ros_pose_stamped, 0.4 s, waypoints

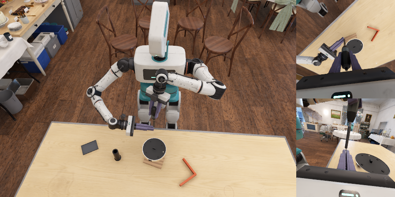R 403 -31 969, -1 99 -14, 100 1 0, 2. L 406 -21 1135, 27 -15 -95, 50 87 0, 30. Base. Camera 1013 21 2026, -63 -7 -77, -8 100 -3
right_pose: {position: {x: 0.4035, y: -0.0314, z: 0.9691}, orientation: {x: -0.532, y: -0.537, z: -0.462, w: 0.464}}
right_gripper: {position: 0.0021}
left_pose: {position: {x: 0.4063, y: -0.0209, z: 1.1346}, orientation: {x: 0.254, y: 0.954, z: -0.040, w: 0.151}}
left_gripper: {position: 0.0297}
base: {forward: 0.0000, left: 0.0000, turn_left: 0.000}

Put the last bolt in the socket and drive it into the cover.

right_pose: {position: {x: 0.4034, y: -0.0315, z: 0.9703}, orientation: {x: -0.528, y: -0.533, z: -0.467, w: 0.468}}
right_gripper: {position: 0.0046}
left_pose: {position: {x: 0.4072, y: -0.0216, z: 1.1308}, orientation: {x: 0.254, y: 0.954, z: -0.040, w: 0.151}}
left_gripper: {position: 0.0000}
